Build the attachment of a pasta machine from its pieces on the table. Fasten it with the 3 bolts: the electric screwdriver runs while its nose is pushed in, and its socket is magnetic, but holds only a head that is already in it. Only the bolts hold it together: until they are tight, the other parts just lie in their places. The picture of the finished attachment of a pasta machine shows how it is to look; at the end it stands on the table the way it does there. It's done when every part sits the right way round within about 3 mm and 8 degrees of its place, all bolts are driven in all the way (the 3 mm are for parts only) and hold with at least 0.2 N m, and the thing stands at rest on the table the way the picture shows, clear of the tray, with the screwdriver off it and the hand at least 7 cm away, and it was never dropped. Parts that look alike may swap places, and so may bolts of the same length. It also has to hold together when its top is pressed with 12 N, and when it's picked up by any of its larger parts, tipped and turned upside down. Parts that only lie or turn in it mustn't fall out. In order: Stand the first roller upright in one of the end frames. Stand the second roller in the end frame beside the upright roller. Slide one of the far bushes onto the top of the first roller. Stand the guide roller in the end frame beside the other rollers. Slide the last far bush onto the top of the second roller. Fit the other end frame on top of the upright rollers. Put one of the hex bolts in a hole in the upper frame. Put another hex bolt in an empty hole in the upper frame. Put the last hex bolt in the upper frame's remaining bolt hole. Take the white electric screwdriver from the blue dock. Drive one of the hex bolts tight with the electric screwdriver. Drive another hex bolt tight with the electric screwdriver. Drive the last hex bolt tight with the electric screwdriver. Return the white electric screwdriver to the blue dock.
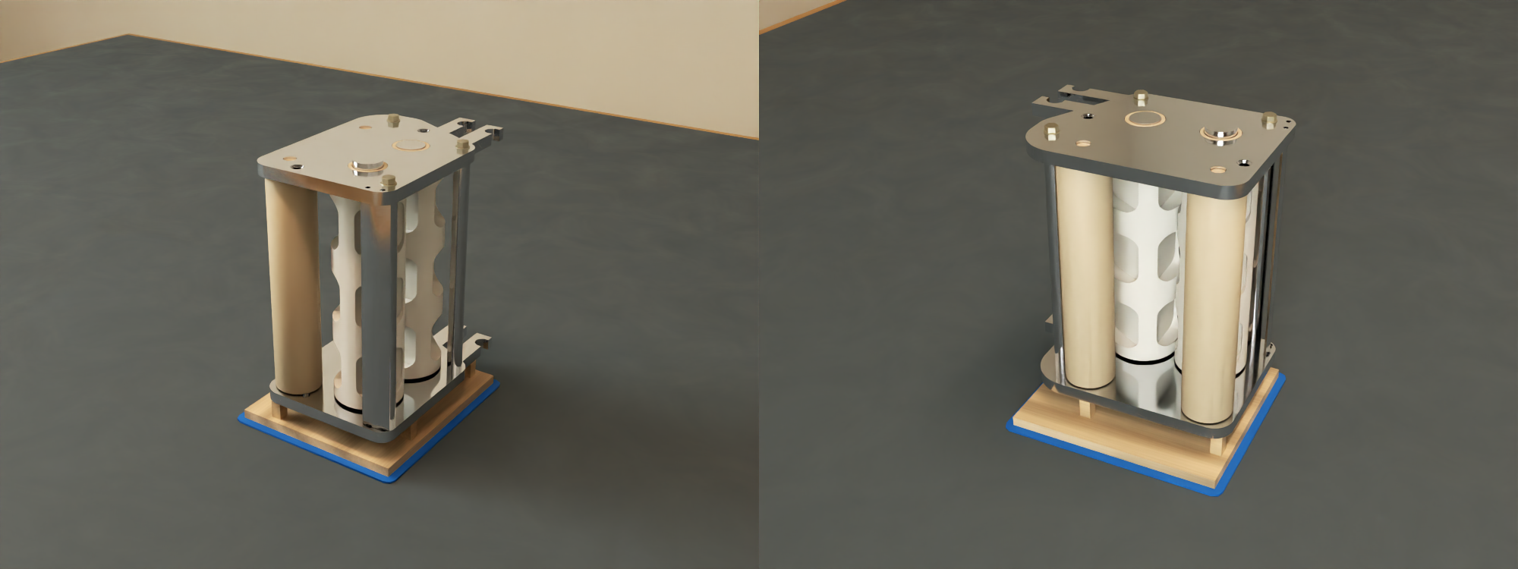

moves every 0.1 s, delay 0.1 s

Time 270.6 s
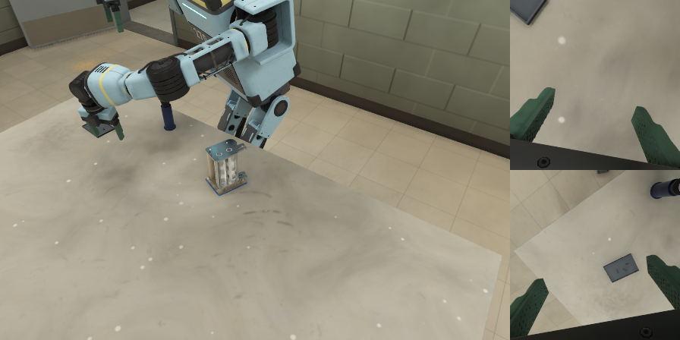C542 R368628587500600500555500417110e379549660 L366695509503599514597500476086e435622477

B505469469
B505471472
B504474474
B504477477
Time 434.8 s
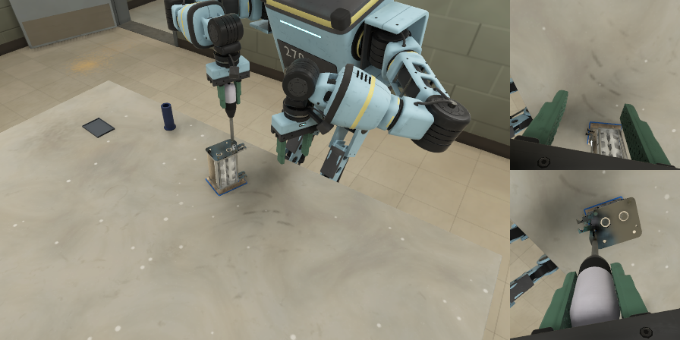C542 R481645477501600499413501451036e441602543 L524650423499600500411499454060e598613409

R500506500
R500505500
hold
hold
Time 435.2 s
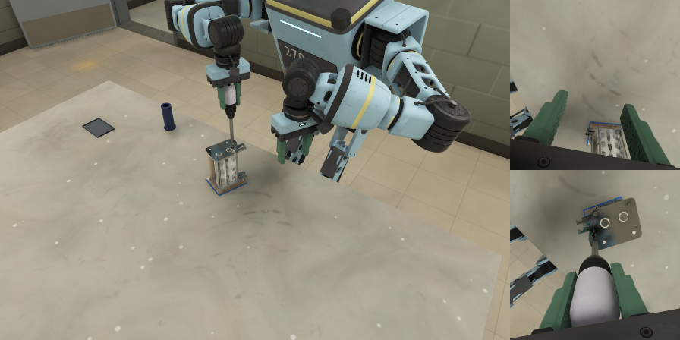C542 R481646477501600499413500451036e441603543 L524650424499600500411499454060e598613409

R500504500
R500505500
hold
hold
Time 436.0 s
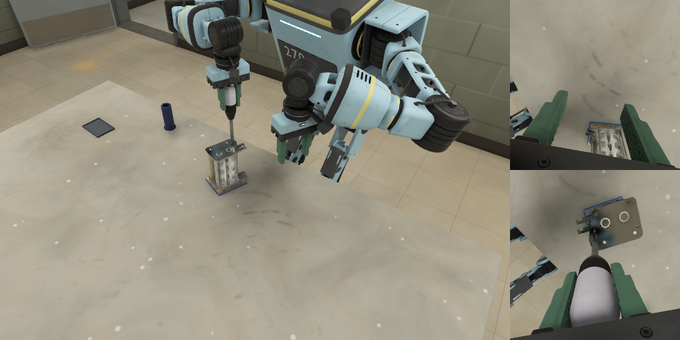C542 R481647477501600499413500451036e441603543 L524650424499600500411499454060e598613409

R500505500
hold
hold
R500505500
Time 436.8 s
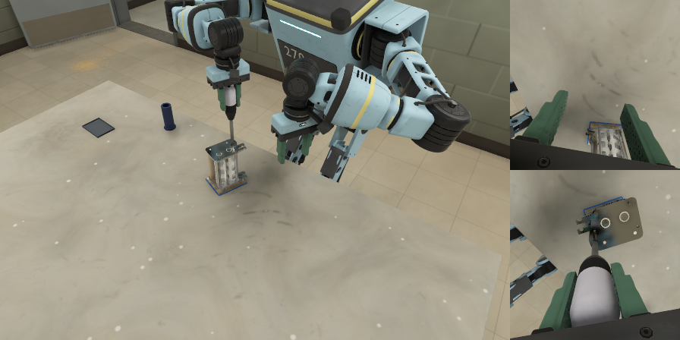C542 R481647477501600499413500451036e441604543 L524650424499600500411499454060e598613409

R500505500
hold
R500505500
hold
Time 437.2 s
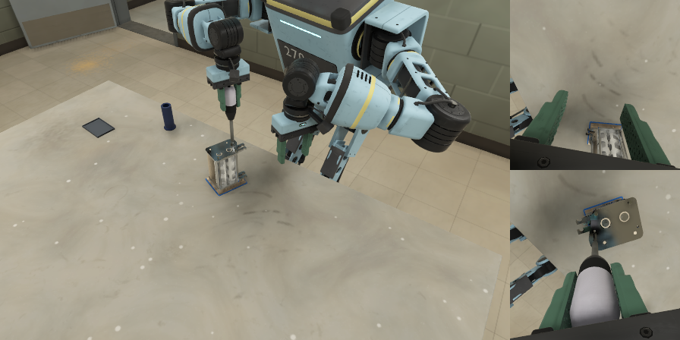C542 R481647477501600499413500451036e441604543 L524650424499600500411499454060e598613409

R500505500
hold
R500505500
R500506500
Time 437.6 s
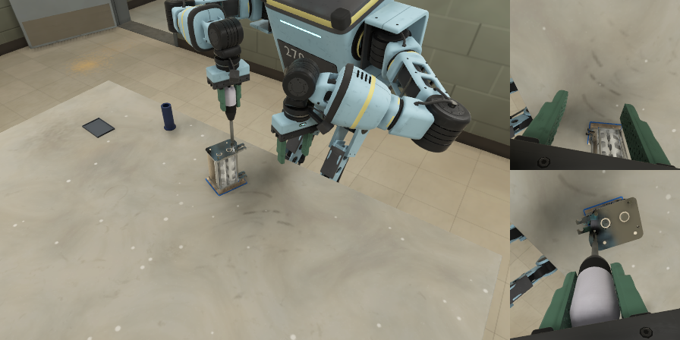C542 R481647477501600499413500451036e441604543 L524650424499600500411499454060e598613409

hold
R500505500
hold
hold
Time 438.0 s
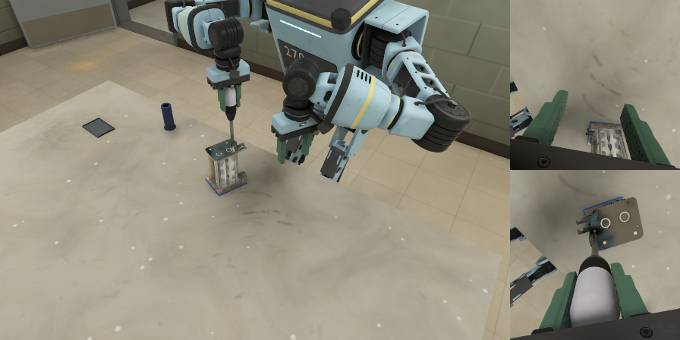C542 R481648477501600499413500451036e441604543 L524650424499600500411499454060e598613409

R500505500
hold
R500505500
hold
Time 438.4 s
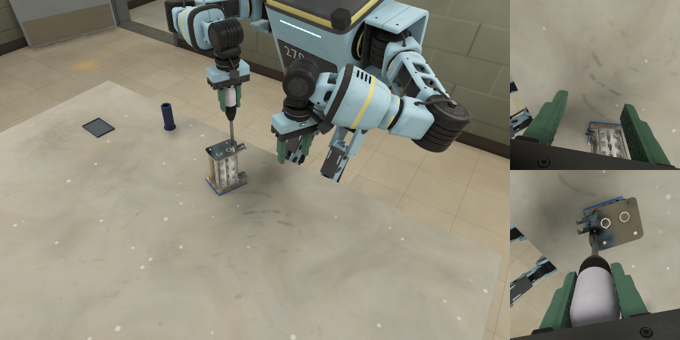C542 R481648477501600499413500451036e441604543 L524650424499600500411499454060e598613409

R500505500
hold
R500505500
hold
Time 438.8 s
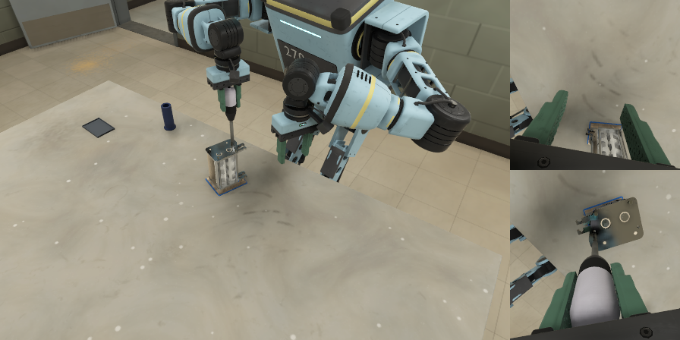C542 R481648477501600499413500451036e441604543 L524650424499600500411499454060e598613409

R500506500
hold
R500505500
hold
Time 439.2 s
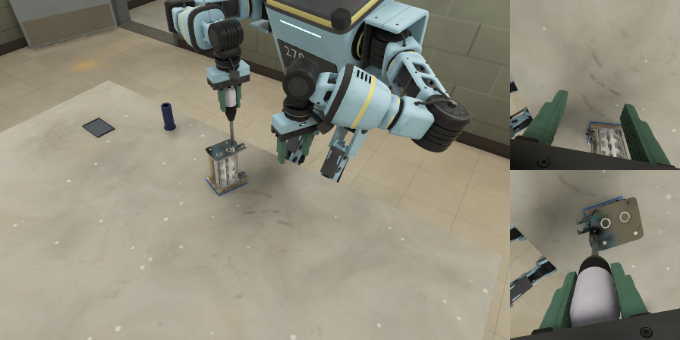C542 R481648477501600499413500451036e441604543 L524650424499600500411499454060e598613409

hold
R500505500500501500500
hold
hold
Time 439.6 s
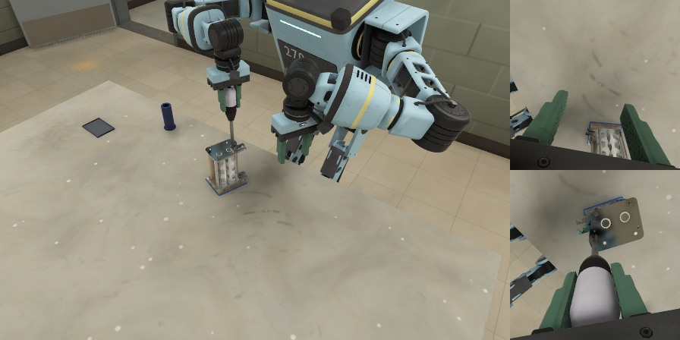C542 R481648477501600499413500451036e441604542 L524650424499600500411499454060e598613409

hold
hold
hold
Re501525498
hold
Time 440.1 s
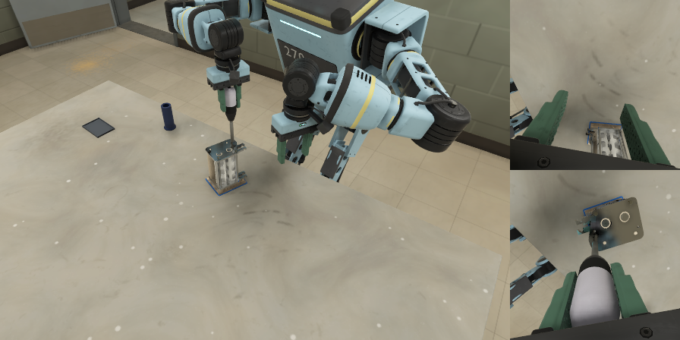C542 R481648477501600499413500451036e441607542 L524650424499600500411499454060e598613409

hold
hold
R500504500e499498502
R500501500e499493502
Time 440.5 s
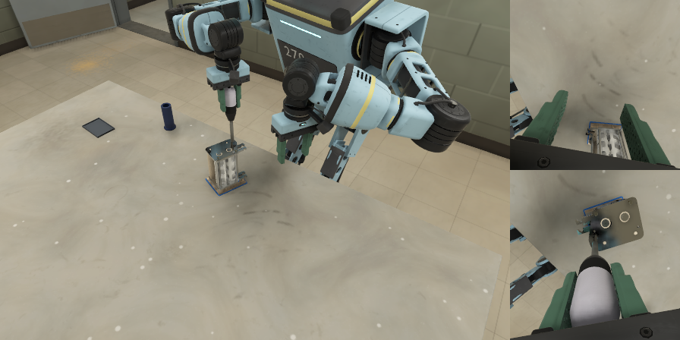C542 R481648477501600499413500451036e441610542 L524650424499600500411499454060e598613409

R500496499e499489501
R500493498
R502489493e504489495
R504485487
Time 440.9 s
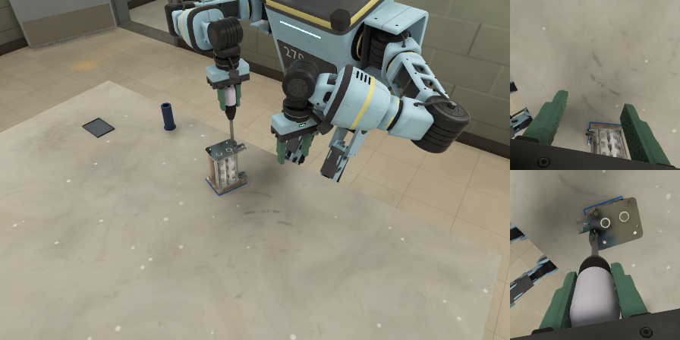C542 R481646477501600500413501451036e441606542 L524650423499600500411499454060e598614409

R505490481
R505496477
R505499478
R505501482
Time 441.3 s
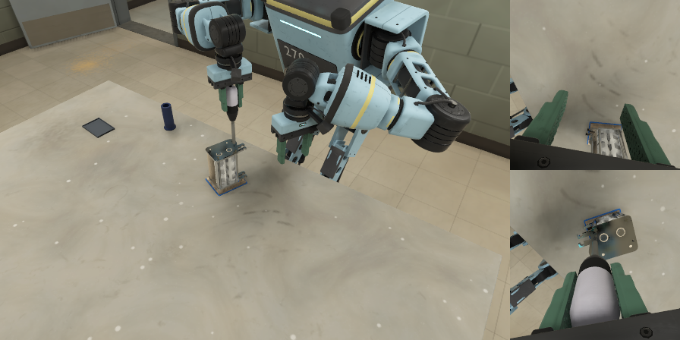C542 R483643468501600500413501452036e446602536 L524650423499600500411499454060e598613409

R504501489
R502501495
hold
hold
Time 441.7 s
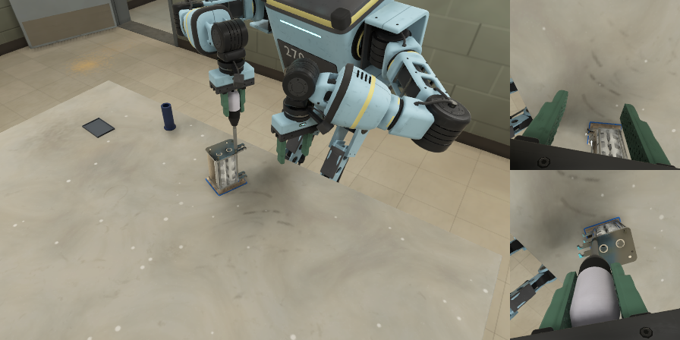C542 R485643464501600499413500451036e449602532 L524650423499600500411499454060e598613409

hold
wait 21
R500501500
R501504500
R501506500
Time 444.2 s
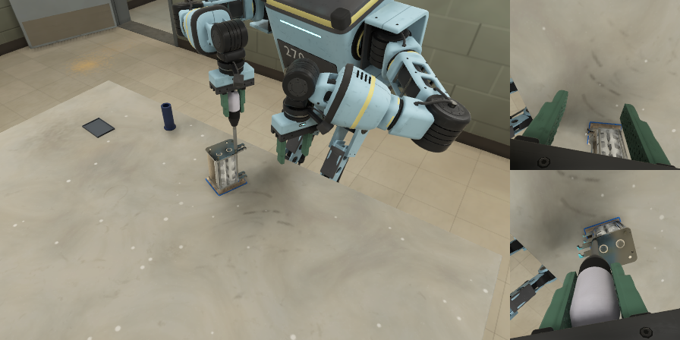C542 R485644464501600499413500451036e449602532 L524650423499600500411499454060e598613409

R500506500
R500505500
R500506500
hold
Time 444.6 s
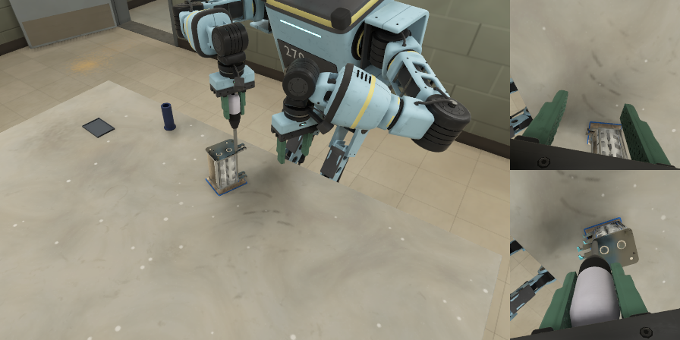C542 R485646464501600499413500452036e449604532 L524650424499600500411499454060e598613409

R500504500
R500504500
R500504500
hold
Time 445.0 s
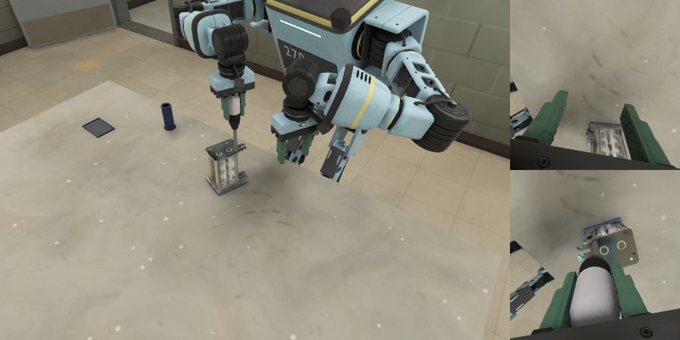C542 R485646464501600500413500452036e449604532 L524650424499600500411499454060e598613409

R500504500500501500500
R500505500
R500505500500500500500
hold
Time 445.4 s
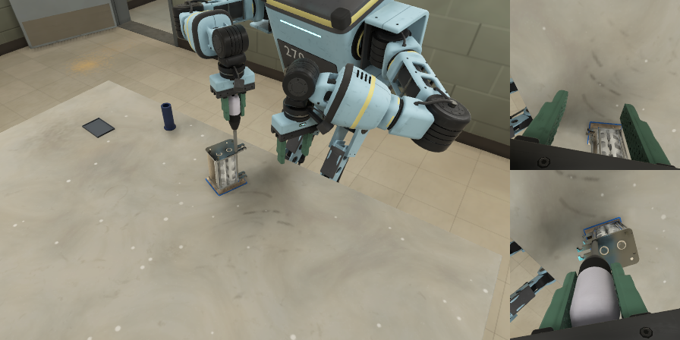C542 R485647464501600499412500452036e449604532 L524650424499600500411499454060e598613409

hold
hold
R500505500
hold
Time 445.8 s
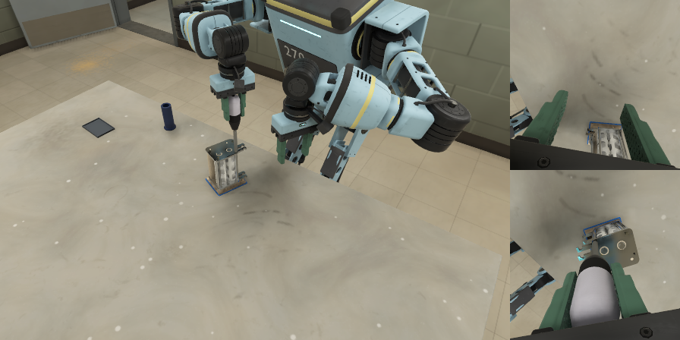C542 R485647464500600499412500452036e449604532 L524650424499600500411499454060e598613409

hold
hold
R500505500
hold
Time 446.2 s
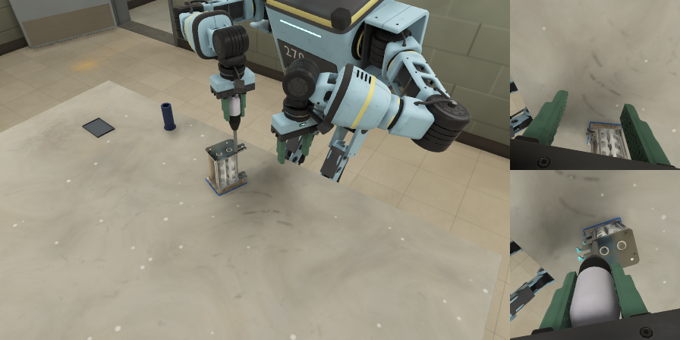C542 R485647464500600499412500452036e449604532 L524650424499600500411499454060e598613409

hold
hold
R499505500
hold
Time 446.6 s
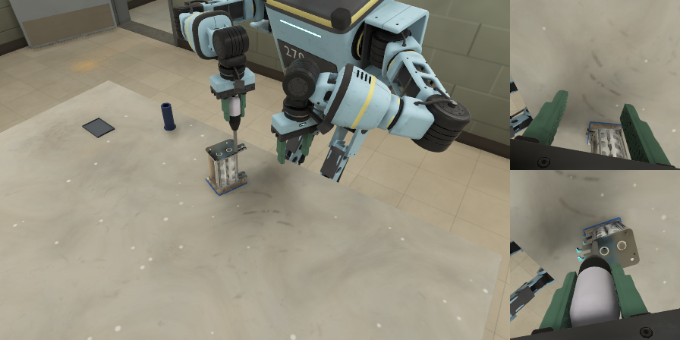C542 R485647464500600499412500452036e449604532 L524650424499600500411499454060e598613409

hold
R500505499
hold
R500505500
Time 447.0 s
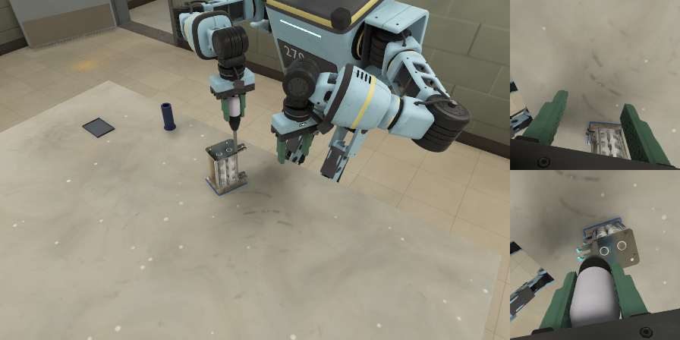C542 R485647464501600500412500452036e449604532 L524650424499600500411499454060e598613409

hold
hold
R500506500
hold
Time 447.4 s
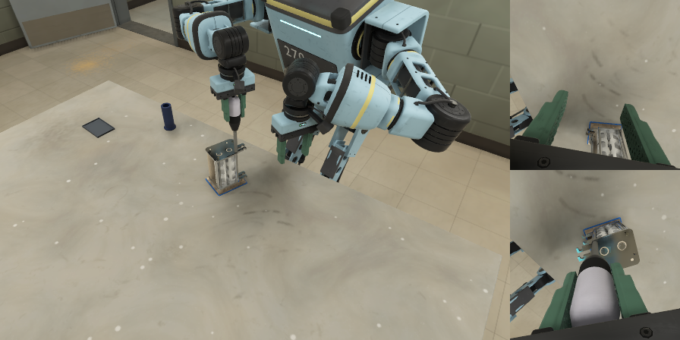C542 R485648464500600499412500452036e449604532 L524650424499600500411499454060e598613409

hold
hold
hold
hold
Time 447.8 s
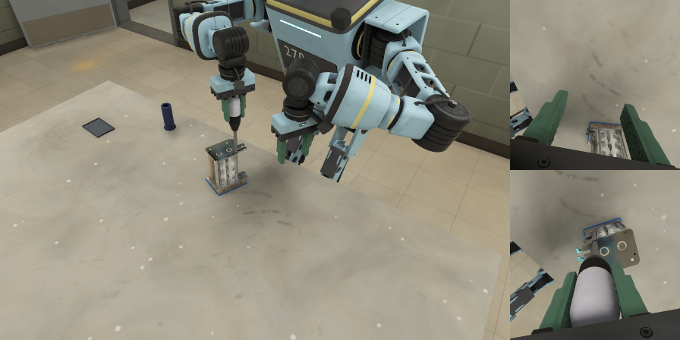C542 R485648464500600499412500452036e449605532 L524650424499600500411499454060e598613409

hold
hold
hold
hold
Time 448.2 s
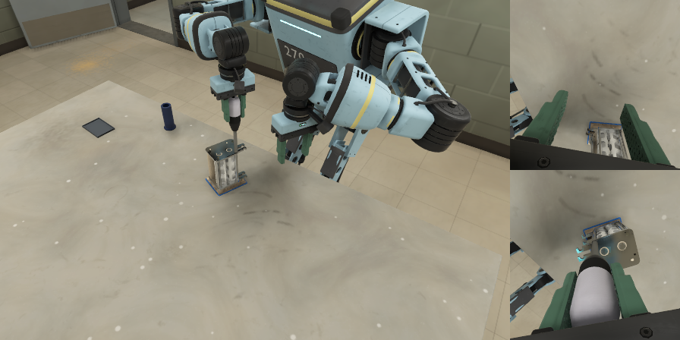C542 R485648464500600499412500452036e449605532 L524650424499600500411499454060e598613409

hold
R499506500
hold
hold
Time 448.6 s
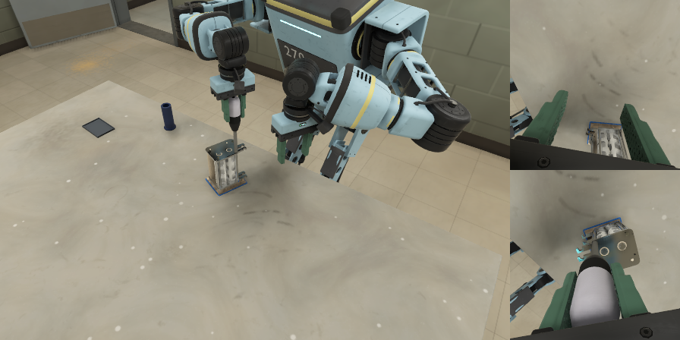C542 R485648464500600499412500452036e449605532 L524650424499600500411499454060e598613409

R500505500
hold
hold
R500506500
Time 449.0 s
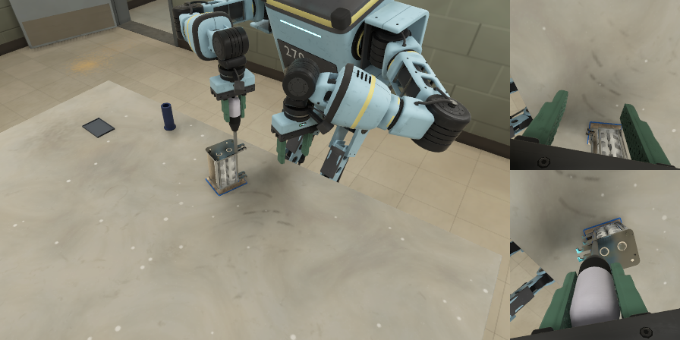C542 R485648464500600499413500451036e449605532 L524650424499600500411499454060e598613409

hold
hold
hold
hold
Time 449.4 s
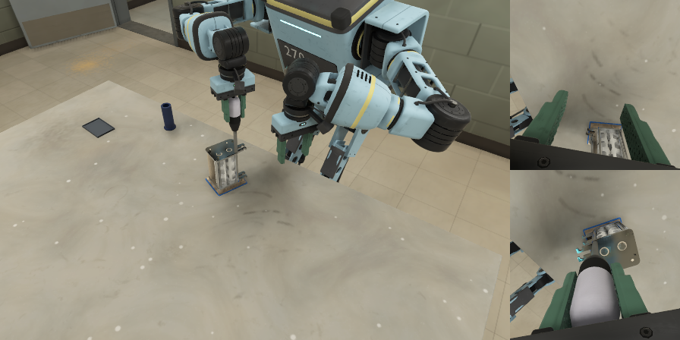C542 R485648464500600499412500452036e449605532 L524650424499600500411499454060e598613409

hold
hold
hold
hold
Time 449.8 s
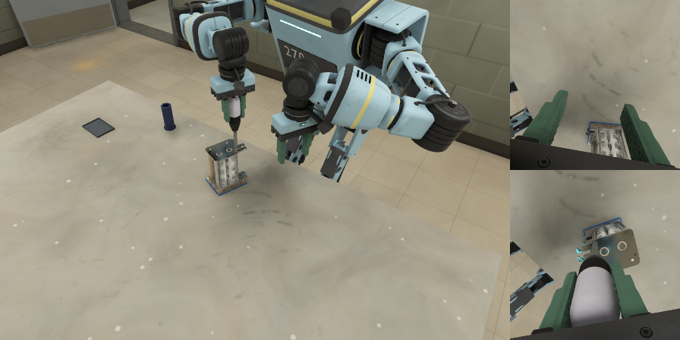C542 R485648464500600499412500452036e449605532 L524650424499600500411499454060e598613409

R499504499
R499502499
R499497500
R498493499
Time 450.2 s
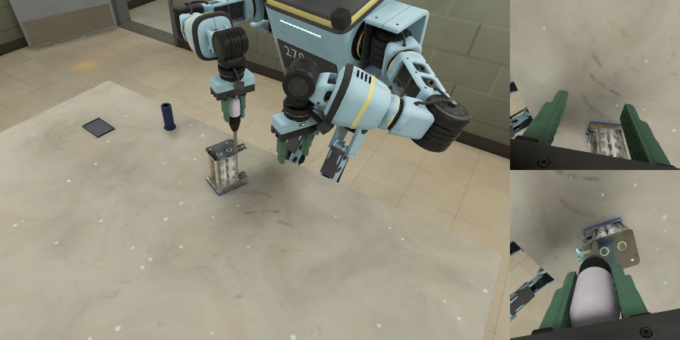C542 R485648464501600500412501452036e449605532 L524650424499600500411499454060e598613409

R493490496
R487486492
R482489488
R479495486
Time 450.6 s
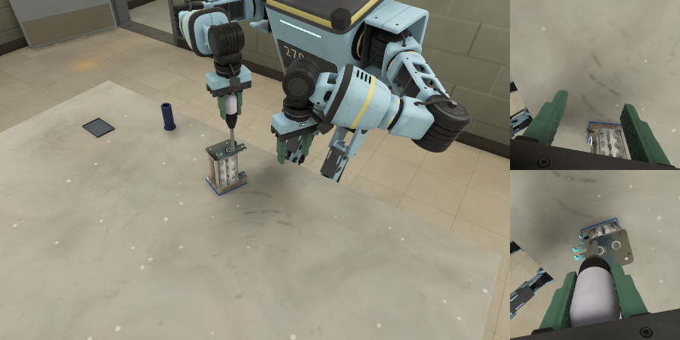C542 R482644462501600500412500452036e449602531 L524650423499600500411499454060e598613409

R480498486
R483500488
R488501492
R494502496
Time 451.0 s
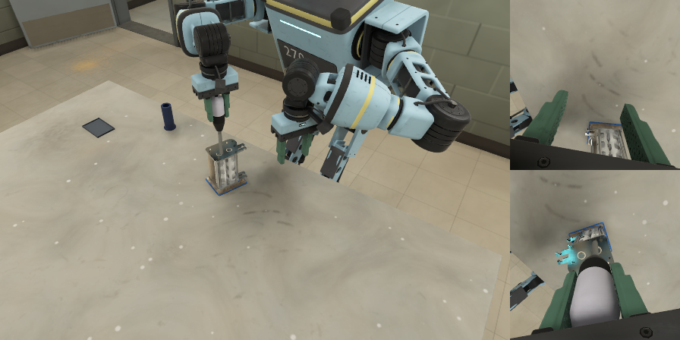C542 R474643456501600500412501452036e451601530 L524650423499600500411499454060e598613409

R498502499
hold
hold
hold
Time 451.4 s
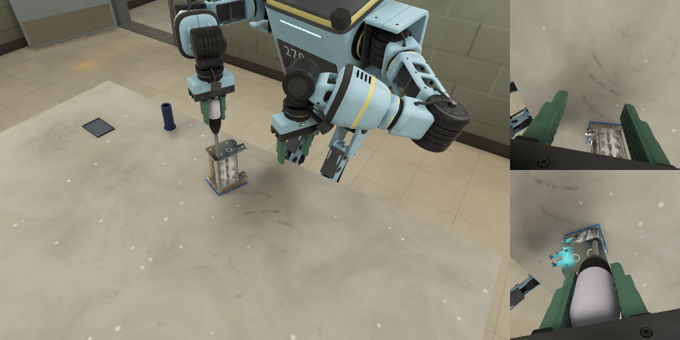C542 R472644455501600499412500452036e452602529 L524650423499600500411499454060e598613409

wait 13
R500499500
hold
hold
hold
hold
hold
hold
hold
hold
hold
R500501500
R500504500
R500506500
R500506500
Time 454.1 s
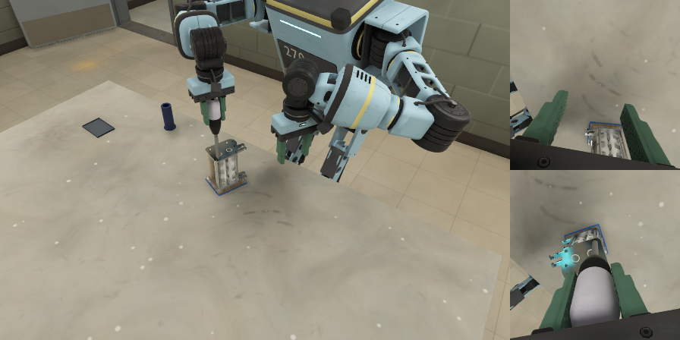C542 R472645455501600499412500452036e452602529 L524650423499600500411499454060e598613409

R500506500
R500506500
R500505500
R500505500
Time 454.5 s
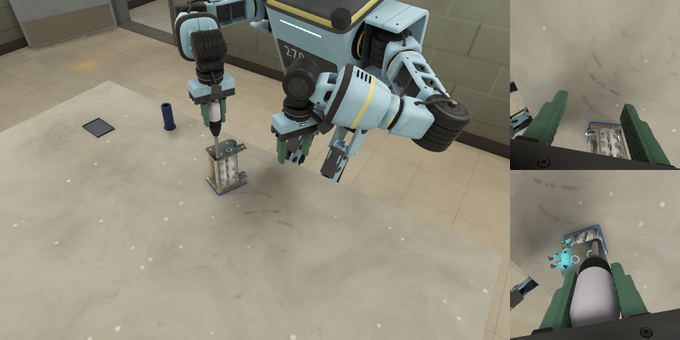C542 R472646455500600499412500452036e451603529 L524650424499600500411499454060e598613409

hold
R500505500
R500505500
hold
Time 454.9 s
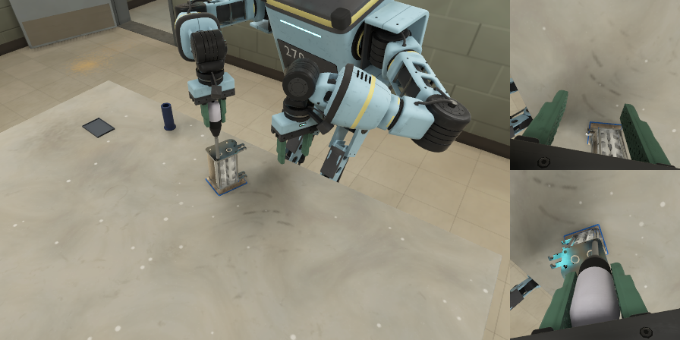C542 R472646455500600499412500452036e451603529 L524650424499600500411499454060e598613409

R500505500
hold
hold
R500505499
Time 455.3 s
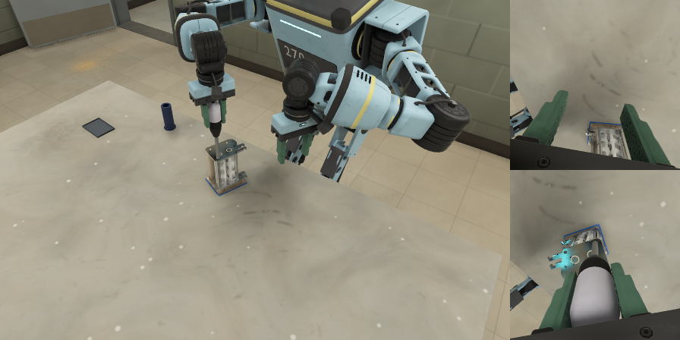C542 R472647456500600499412500452036e451603529 L524650424499600500411499454060e598613409

hold
hold
R500505500
hold
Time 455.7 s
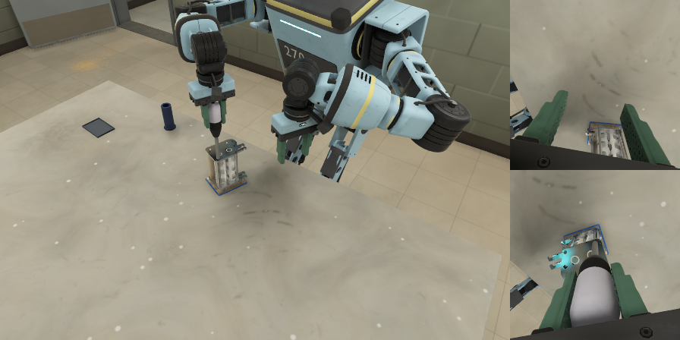C542 R472647455500600500412500452036e451603529 L524650424499600500411499454060e598613409

hold
R500505499
R500506499
hold
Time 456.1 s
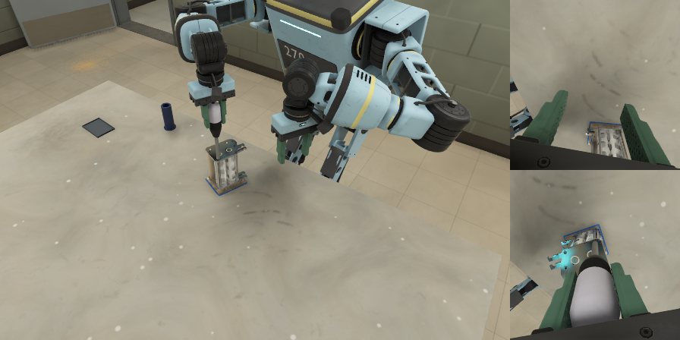C542 R472647455500600500412500452036e451603529 L524650424499600500411499454060e598613409

R500505500
hold
hold
hold
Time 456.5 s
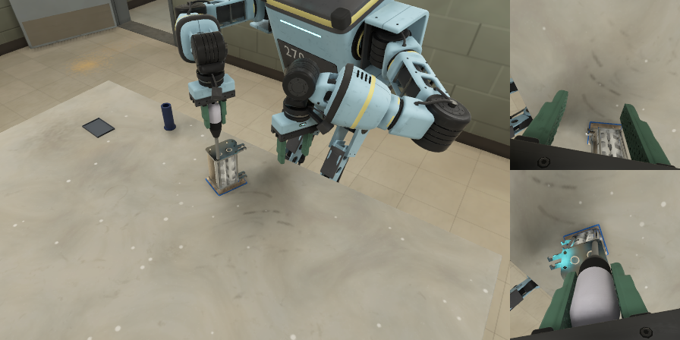C542 R472647456500600499412500452036e451604529 L524650424499600500411499454060e598613409

R500506499
hold
hold
R500505500
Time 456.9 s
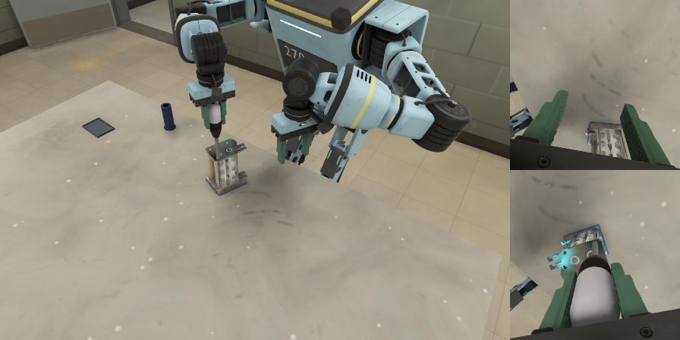C542 R472648455500600500412500452036e451604529 L524650424499600500411499454060e598613409

hold
hold
hold
R500506499
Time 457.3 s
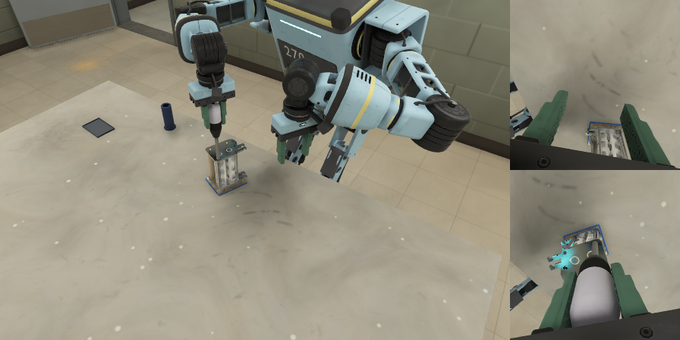C542 R472648456500600499412500452036e451604529 L524650424499600500411499454060e598613409

hold
hold
R500505500
hold
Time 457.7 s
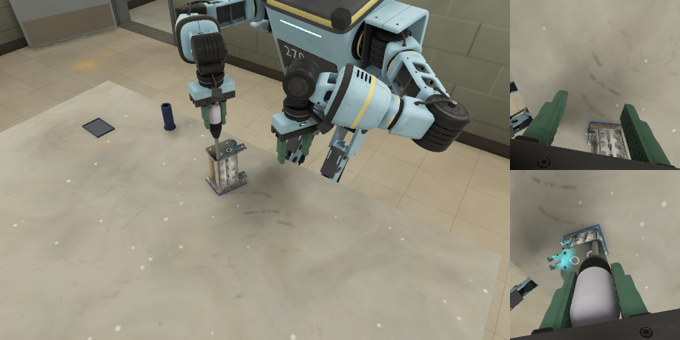C542 R472648455500600500412500452036e451604529 L524650424499600500411499454060e598613409

hold
hold
R500506499
hold
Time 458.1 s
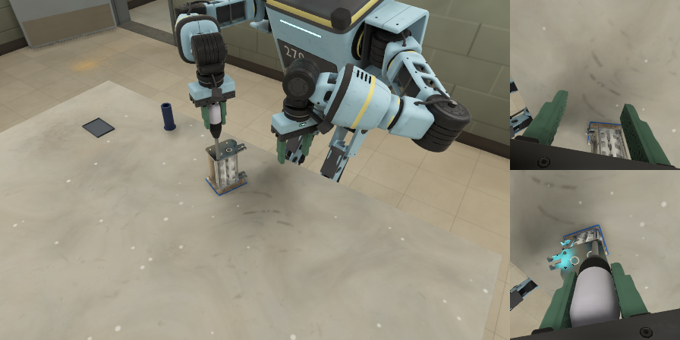C542 R472648456500600499412500452036e451604529 L524650424499600500411499454060e598613409

hold
R500505500
hold
hold
